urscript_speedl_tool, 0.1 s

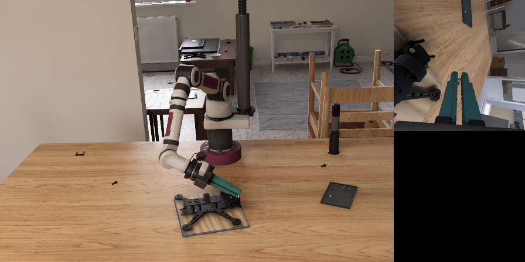R 84 736 1248, 87 46 -19, 37 -85 -38, 6. Camera 830, -2 38 92, 100 6 0

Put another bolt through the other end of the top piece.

speedl(in_tool([-0.039, -0.037, -0.134, -0.65, -0.37, 1.40]), a=5)
rq_move(255)
